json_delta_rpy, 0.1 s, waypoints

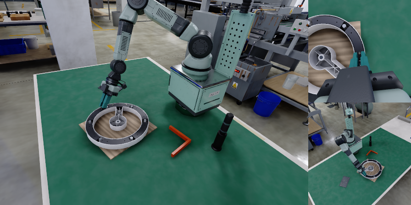R 487 -176 59, 50 19 -84, 37 -93 1, 11. Camera 659 572 616, -45 -68 -58, -85 52 6

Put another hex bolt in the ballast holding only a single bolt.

{"arm": {"position": {"x": 0.0, "y": 0.0, "z": 0.1}, "rotation": {"roll": -0.3, "pitch": 0.4, "yaw": 0.0}}}
